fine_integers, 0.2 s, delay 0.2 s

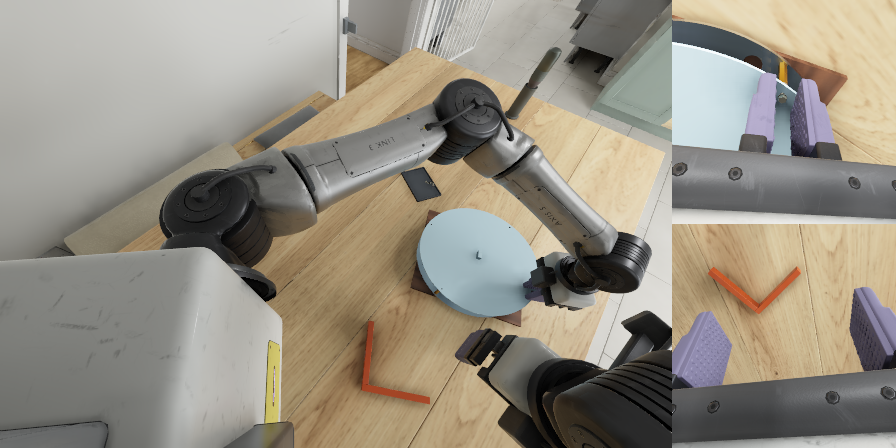R 362 38 274, 13 11 -98, 64 -77 0, 94. L 608 180 65, 0 0 -100, -26 -96 0, 16. Base. Camera 165 66 619, 4 49 -87, 100 -8 0
36237,3807,27401,-28848,-10502,-2557,9400,60815,18047,6479,-31134,4178,64,1551,0,0,0

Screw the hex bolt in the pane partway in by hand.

36216,3806,27383,-28847,-10502,-2556,9400,60821,18038,6586,-30546,-7295,59,1551,-3,-4,-2
